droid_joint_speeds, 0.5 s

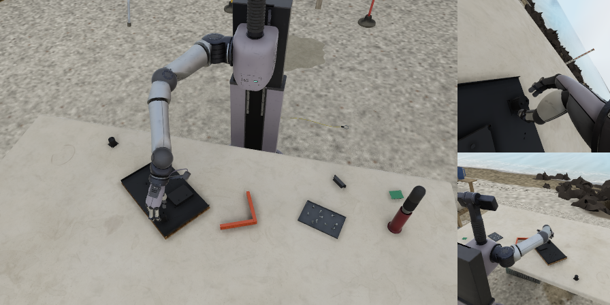R joints 97 29 55 57 86 37 -134, 690 -202 63, 0 1 -100, 99 -13 0, 39, tips 13 14 105, 20 65 105, 5 66 105, -8 34 55. Torso joints 713. Base. Camera 1265 190 1125, -63 -16 -76, -23 97 -1

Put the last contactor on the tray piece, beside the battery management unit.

[0.05, 0.02, 0.01, 0.03, 0.02, 0.04, -0.02, 0.43, 0.000, 0.000, 0.000, 0.000, 0.000, 0.000, 0.000, 0.000, 0.000, 0.000, 0.000, 0.000, 0.000, 0.000, 0.000, 0.000]
